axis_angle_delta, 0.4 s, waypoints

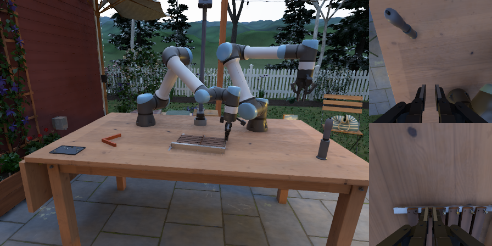R 371 174 44, 1 -8 -100, 99 -13 3, 6. L 338 573 290, -1 0 -100, -13 -99 0, 18. Camera 1563 51 470, -95 -11 -28, -12 99 1

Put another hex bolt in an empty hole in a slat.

right position: -0.1 0.1 -0.4; gripper: 0.0
left position: 0.0 0.0 0.0
